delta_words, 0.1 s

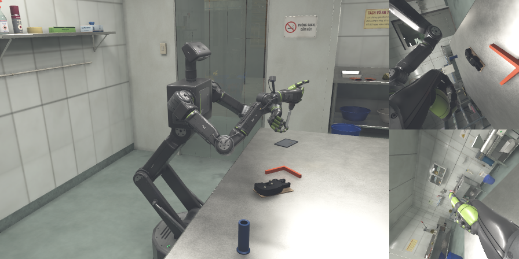R 520 292 1632, 53 -19 83, 85 11 -52, 0, tips 66 94 80, 22 40 72, 5 39 72, -11 37 70, -28 42 72. L 466 526 1622, 55 42 -72, 81 -6 58, 0, tips 18 -41 106, 19 -54 107, 6 -45 62, -10 -43 56, -22 -42 51. Base. Camera 749, -1 30 95, 100 2 0

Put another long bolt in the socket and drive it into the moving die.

R right 0 tipaway 0t498501500i500501497m500501496r500501496l500500498 L right 1 up 11 near 1 tipright 1t500489494i503514489m500500500r500500500l500500500 B500500500
